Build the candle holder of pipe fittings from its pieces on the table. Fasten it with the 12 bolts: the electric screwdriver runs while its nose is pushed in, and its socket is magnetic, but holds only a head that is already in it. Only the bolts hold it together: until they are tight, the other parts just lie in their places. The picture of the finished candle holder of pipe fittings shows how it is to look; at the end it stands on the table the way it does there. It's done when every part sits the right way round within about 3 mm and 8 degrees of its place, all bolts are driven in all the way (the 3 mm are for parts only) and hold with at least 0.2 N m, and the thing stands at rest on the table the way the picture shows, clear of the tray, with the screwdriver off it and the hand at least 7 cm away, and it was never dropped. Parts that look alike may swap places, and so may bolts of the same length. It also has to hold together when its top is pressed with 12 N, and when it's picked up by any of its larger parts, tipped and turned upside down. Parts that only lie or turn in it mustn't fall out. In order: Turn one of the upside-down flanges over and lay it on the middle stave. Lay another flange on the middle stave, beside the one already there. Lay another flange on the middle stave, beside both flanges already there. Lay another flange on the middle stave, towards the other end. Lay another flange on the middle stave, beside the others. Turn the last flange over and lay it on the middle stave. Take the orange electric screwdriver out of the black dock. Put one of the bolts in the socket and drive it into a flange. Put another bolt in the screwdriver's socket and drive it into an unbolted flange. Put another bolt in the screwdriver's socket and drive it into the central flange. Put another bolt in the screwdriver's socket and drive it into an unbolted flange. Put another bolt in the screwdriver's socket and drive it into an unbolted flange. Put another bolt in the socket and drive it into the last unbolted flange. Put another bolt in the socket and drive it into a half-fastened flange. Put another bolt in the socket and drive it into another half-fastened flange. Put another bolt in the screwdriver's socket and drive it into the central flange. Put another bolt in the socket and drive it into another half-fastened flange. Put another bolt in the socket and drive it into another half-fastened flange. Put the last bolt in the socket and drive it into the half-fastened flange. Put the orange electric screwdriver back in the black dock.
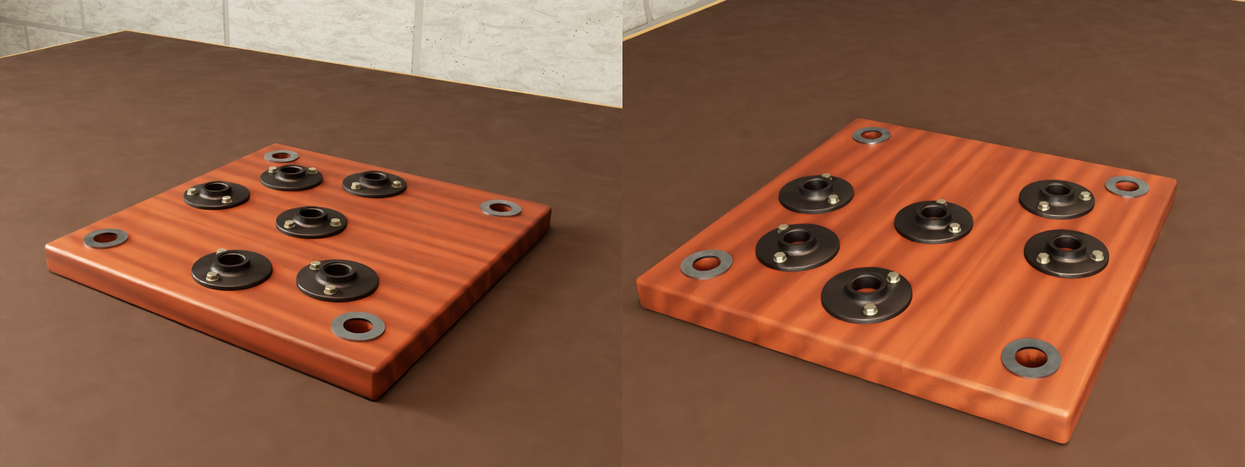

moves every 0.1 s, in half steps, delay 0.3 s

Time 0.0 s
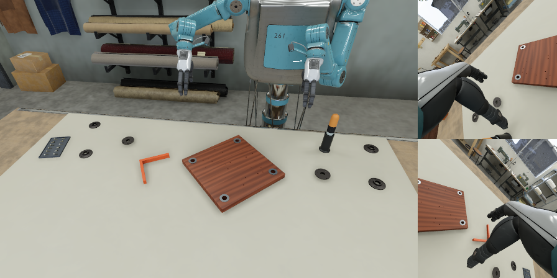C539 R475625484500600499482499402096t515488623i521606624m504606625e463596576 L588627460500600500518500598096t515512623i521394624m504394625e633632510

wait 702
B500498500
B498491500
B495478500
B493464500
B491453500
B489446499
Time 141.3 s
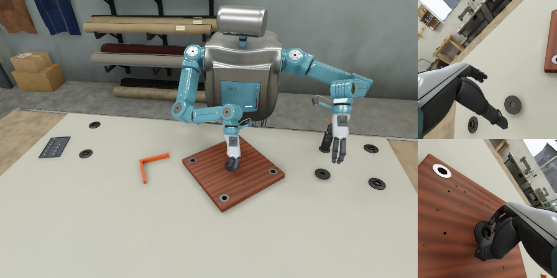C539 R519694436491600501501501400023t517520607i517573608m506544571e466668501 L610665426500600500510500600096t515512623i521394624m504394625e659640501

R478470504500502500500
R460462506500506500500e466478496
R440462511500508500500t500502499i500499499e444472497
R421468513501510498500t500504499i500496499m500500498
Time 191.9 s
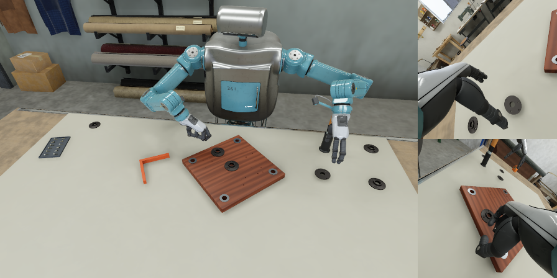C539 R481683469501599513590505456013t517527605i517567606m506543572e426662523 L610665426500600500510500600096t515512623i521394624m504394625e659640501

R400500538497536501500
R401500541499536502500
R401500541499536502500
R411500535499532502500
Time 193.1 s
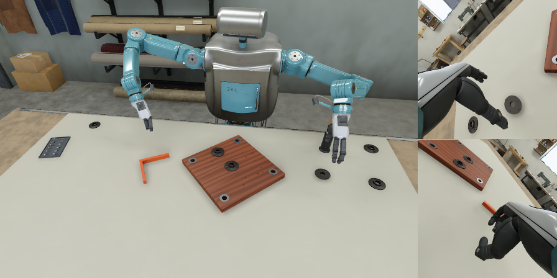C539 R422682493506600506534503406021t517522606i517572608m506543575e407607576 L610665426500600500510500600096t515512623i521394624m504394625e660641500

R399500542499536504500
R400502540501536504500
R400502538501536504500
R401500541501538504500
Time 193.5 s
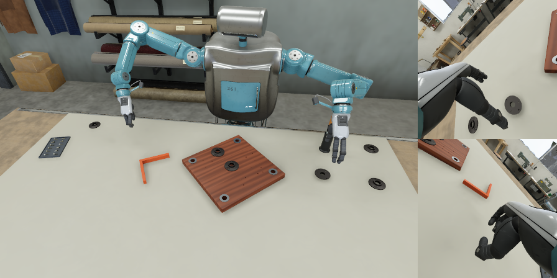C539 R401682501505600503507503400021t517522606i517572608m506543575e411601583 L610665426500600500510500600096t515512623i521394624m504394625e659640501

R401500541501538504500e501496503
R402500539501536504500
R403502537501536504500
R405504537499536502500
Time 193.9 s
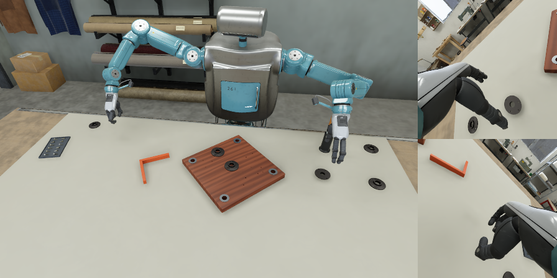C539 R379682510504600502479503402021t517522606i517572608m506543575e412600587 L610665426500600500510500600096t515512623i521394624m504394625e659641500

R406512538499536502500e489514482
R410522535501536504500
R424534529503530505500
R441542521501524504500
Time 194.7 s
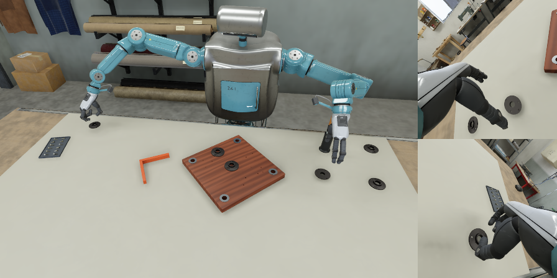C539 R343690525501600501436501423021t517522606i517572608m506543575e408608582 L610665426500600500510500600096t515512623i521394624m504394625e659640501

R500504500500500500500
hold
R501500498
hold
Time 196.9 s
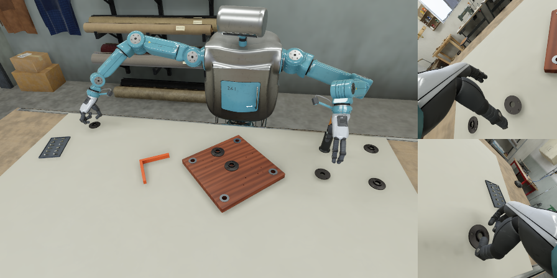C539 R342694525501600501435501424021t517522606i517572608m506543575e407612580 L610665426500600500510500600096t515512623i521394624m504394625e659640501

R499520502
R499520502
R502516501
R502514501
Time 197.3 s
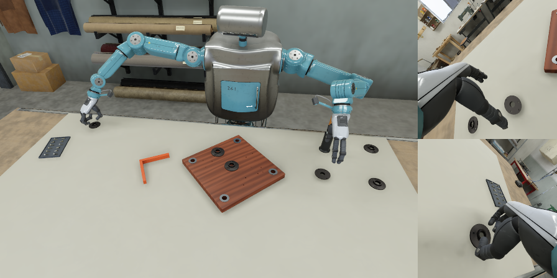C539 R342696525501600501435501424021t517522606i517572608m506543575e406613580 L610665426500600500510500600096t515512623i521394624m504394625e659640501

R499510502
R497506501
hold
hold
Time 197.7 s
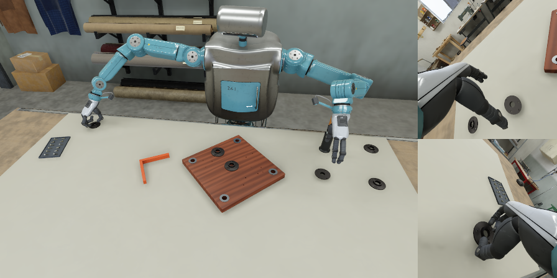C539 R342700525501600501435501424021t517522606i517572608m506543575e406615579 L610665426500600500510500600096t515512623i521394624m504394625e659640501

Rt500502500i500498500
Rt501507500i501492500
Ri501496500
Rt500502499i500498499m500500499
Rt500503499i500497498m500500497
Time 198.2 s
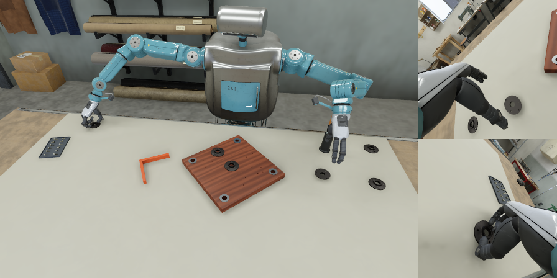C539 R342701525501600501435501424020t517523606i517571608m506543575e406616579 L610665426500600500510500600096t515512623i521394624m504394625e659640501

Rt500503499
Rm500500497
Rt501504499i501496499m500500497
Rt501505499i501495499m500500497
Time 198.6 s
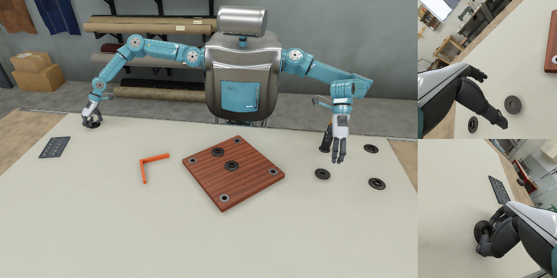C539 R342701525501600501435501424013t517527606i517567607m506543573e406616579 L610665426500600500510500600096t515512623i521394624m504394625e659640501

Rm500500497
Rm500500497
Rt500505498m500500497
Rm500500497
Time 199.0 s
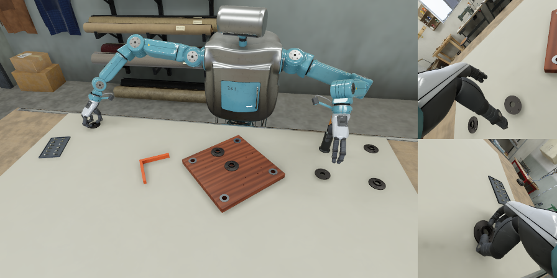C539 R342701525500600501435501424012t517528606i518566607m506543569e406616579 L610665426500600500510500600096t515512623i521394624m504394625e659640501

Rm500500497
hold
Rm500501498
hold
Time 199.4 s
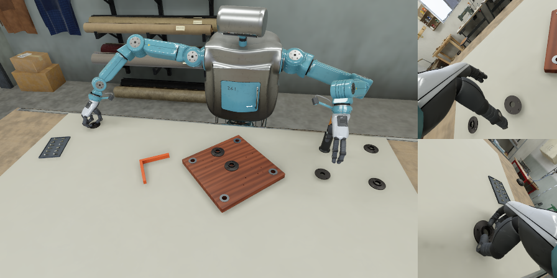C539 R342701525501600501435501424012t517528606i518566607m506543566e406616579 L610665426500600500510500600096t515512623i521394624m504394625e659640501

hold
Rm500501499
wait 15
Re501512511
hold
Re500516513
hold
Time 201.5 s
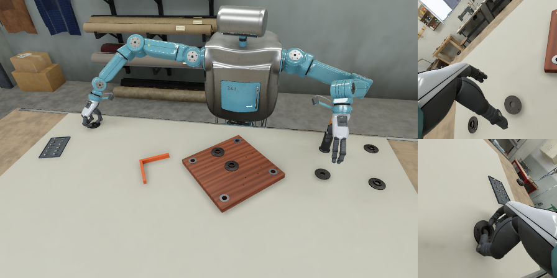C539 R342701525500600501435501424013t517528606i518566607m506545563e406616579 L610665426500600500510500600096t515512623i521394624m504394625e659640501

Re501516511
hold
Re503516511
hold
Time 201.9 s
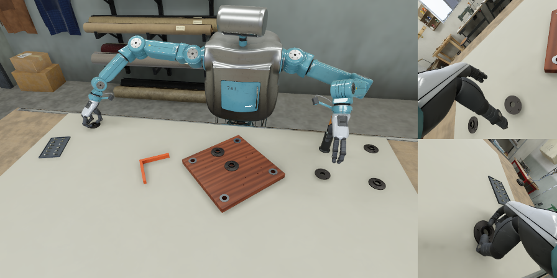C539 R342701525501600501435501424013t517528606i518566607m506545563e406619582 L610665426500600500510500600096t515512623i521394624m504394625e659640501

Re501518511
hold
Re501518509
hold
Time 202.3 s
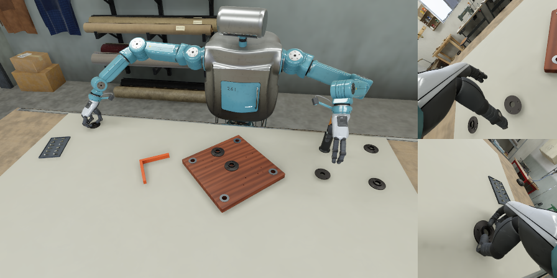C539 R342701525501600501435501424013t517528606i518566607m506545563e406621584 L610666426500600500510500600096t515512623i521394624m504394625e659641500

R500500500e503516509
R500498500
R500488500
R500476500
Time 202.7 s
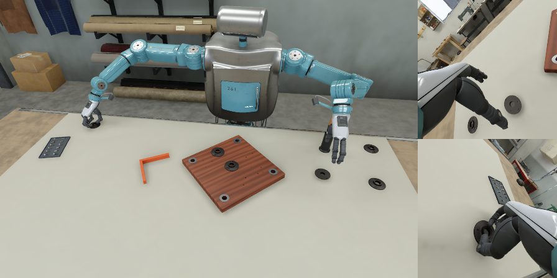C539 R342701525500600501435501424013t517528606i518566607m506545563e407625586 L610666426500600501510499600096t515512623i521394624m504394625e659641500

R499464502t500506498i500494498
R502456501
R500450500
R500448500
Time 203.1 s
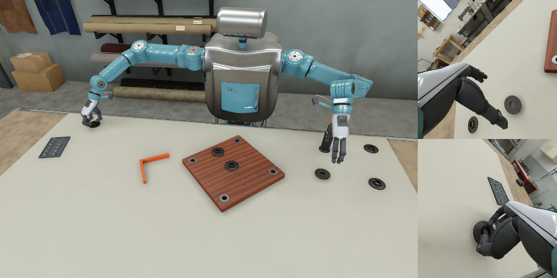C539 R342698525500600501435501424013t517528606i518566607m506545563e407626587 L610665426500600500510500600096t515512623i521394624m504394625e659641500

R500450500i501495498
R500450500
R500450500
R500450500
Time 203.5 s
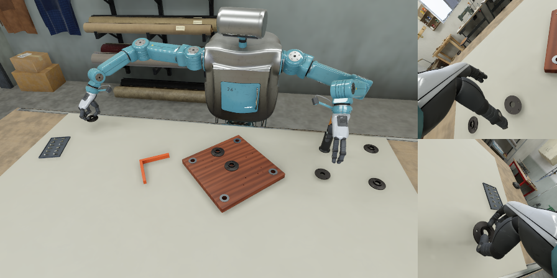C539 R342688525501600501435501424013t517528606i517566608m506545563e408623590 L610665426500600500510500600096t515512623i521394624m504394625e659641500

R500450500
R501450498
R501448498e499502502
R503448499
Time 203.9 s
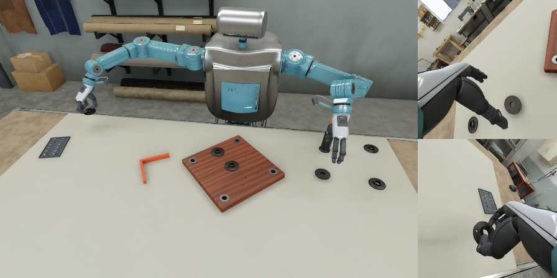C539 R342677526500600501435501424013t517528606i518566608m506545563e409622591 L610665426500600500510500600096t515512623i521394624m504394625e659641500

R505446497498498499500t501506498i501494498
R513446492500496500500
R523440486500496500500
R533438483500494500500
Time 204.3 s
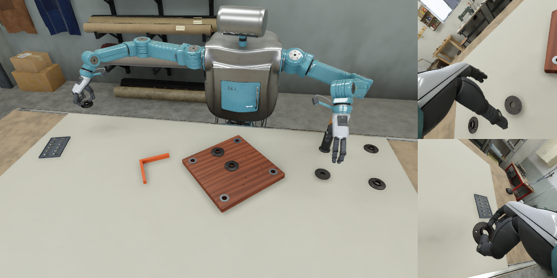C539 R342666525500600501435501424012t517528606i518566608m506545563e409621592 L610665426500600500510500600096t515512623i521394624m504394625e659640501

R539440481500492500500
R543448476501492498500
R548462473501492498500
R558476470500492500500
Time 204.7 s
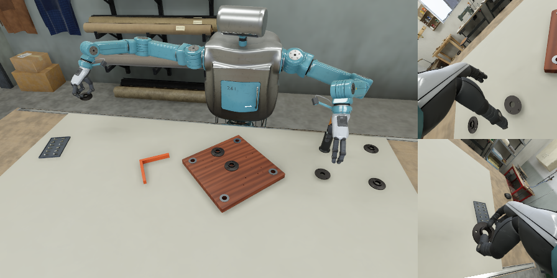C539 R347653523500600501437501422012t518528607i518565608m506545563e409620592 L610665426500600500510500600096t515512623i521394624m504394625e659640501

R565488466500492500500
R568494465500490500500
R568500465500490500500
R568500465501492498500e499506496
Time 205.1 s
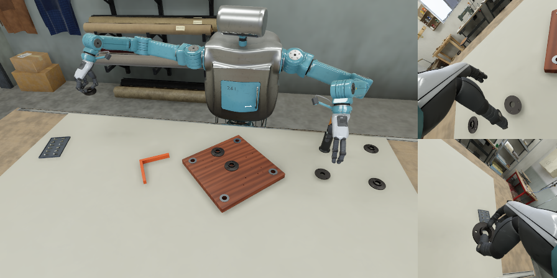C539 R357645517500600501442501418012t518528607i518565608m506545563e409619592 L610665426500600500510500600096t515512623i521394624m504394625e659640501

R568500463501492498500
R568502463500492500500
R568500465498492499500i501494497
R570498463499490497500
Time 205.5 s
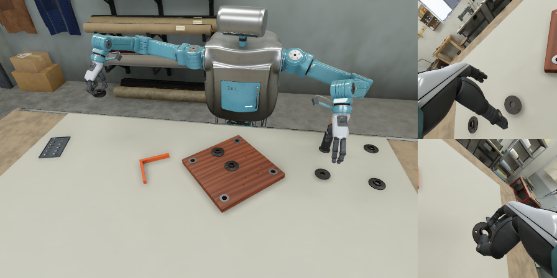C539 R372644509500600501448501415012t518528607i518565608m506545563e409619592 L610665426500600500510500600096t515512623i521394624m504394625e659641500

R571500461501490498500
R571500461500492500500
R570498463500492500500
R570500463501492498500
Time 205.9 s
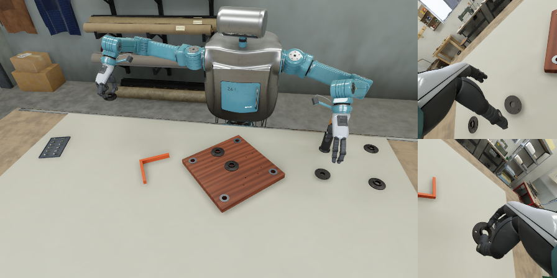C539 R387644501500600501453501412012t518528607i518565608m506545563e408620589 L610665426500600500510500600096t515512623i521394624m504394625e659641500

R568500463501492498500
R568500463498492499500
R570500463498490499500t500506498i501495498
R571500466500490500500
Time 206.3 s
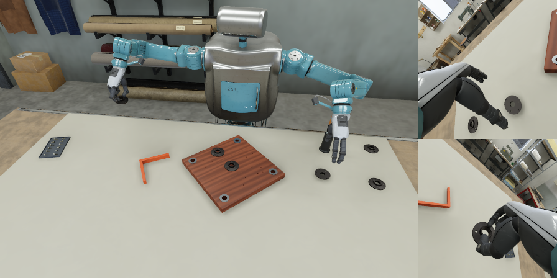C539 R402644493500600501459501409012t518528607i518565608m506545563e406621582 L610665426500600500510500600096t515512623i521394624m504394625e659641500

R570500463500492500500m500500501e494510437
R568500463500492500500t500504498i500497499
R568498463500492500500m500499502
R568500463500492500500m500499503e505508430
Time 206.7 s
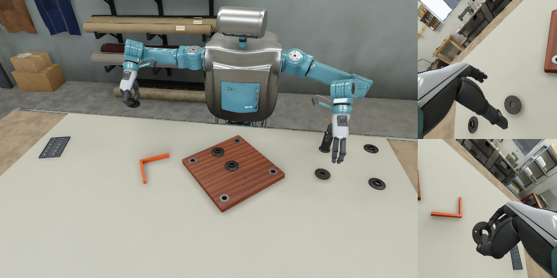C539 R417645484500600501465501406012t517528607i518565608m506545563e404624571 L610665426500600500510500600096t515512623i521394624m504394625e659641500

R568500463500492500500
R570500465500490500500
R570502463500490500500i501496498m500500501
R568500463500492500500
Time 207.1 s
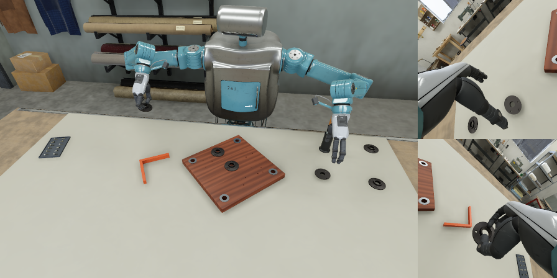C539 R432645476500600501470501405011t517529607i517565608m506544565e404626556 L610666426500600501510499600096t515512623i521394624m504394625e659640501

R568498463500492500500
R570500465501492498500e527498433
R568500465498492499500
R568500465498492499500
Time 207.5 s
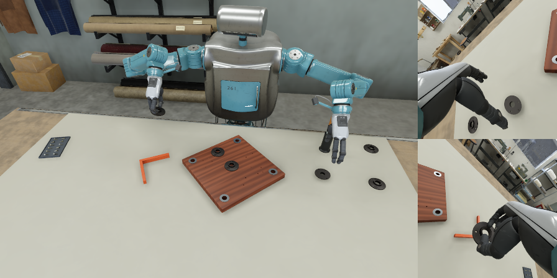C539 R446645468500600501477501403011t517529607i518565608m506544566e407628540 L610666426500600501510500600096t515512623i521394624m504394625e659640501

R568498463500492500500
R570500463500492500500
R568500463498492499500
R568502465498492499500
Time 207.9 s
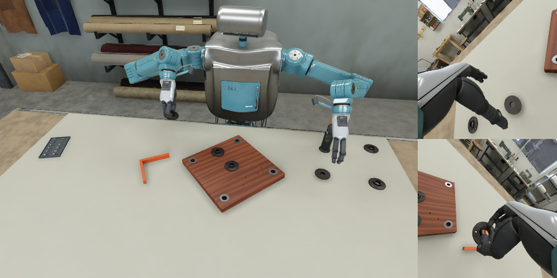C539 R461645460500600501482501402011t517529607i518565608m506544566e414628525 L610665426500600500510500600096t515512623i521394624m504394625e659640501

R565506466500490500500
R562516469500490500500
R555530471498492499500e532506470
R548544473498492499500
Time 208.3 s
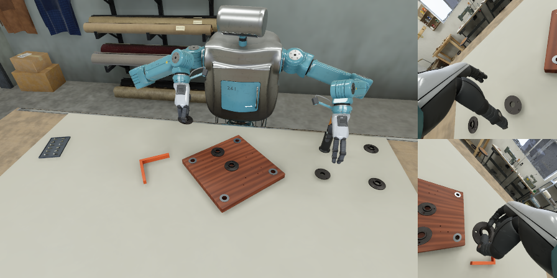C539 R476645452500600501488501401011t517529607i518565608m506544566e423628512 L610665426500600500510500600096t515512623i521394624m504394625e659640501

R541552477500492500500
R535554482500494500500
R524554489498496499500
R514552494
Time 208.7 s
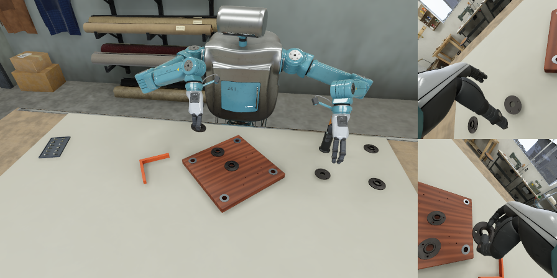C539 R488651445500600501495501400011t517529607i518565608m506544566e431629505 L610666426500600500510500600096t515512623i521394624m504394625e659640500

R505552497500498500500
R501552498
R500552500
R500550500
